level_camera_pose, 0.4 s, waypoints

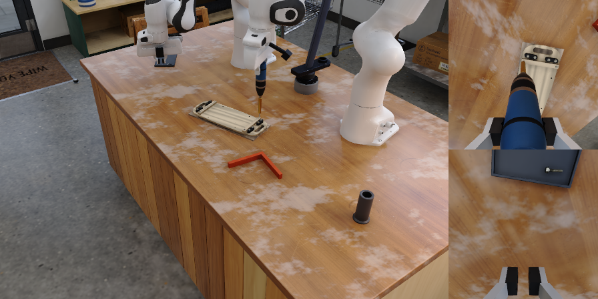R -299 845 1780, -1 100 8, 99 0 13, 10. L 115 685 1372, 1 100 -1, -45 0 -89, 36. Camera 917, -1 60 80, 100 2 0
R425711695499600508599500513010 L529671593501600499455500411036

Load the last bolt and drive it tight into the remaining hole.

R428712705497600503575500567010 L529671593501600499455500411000
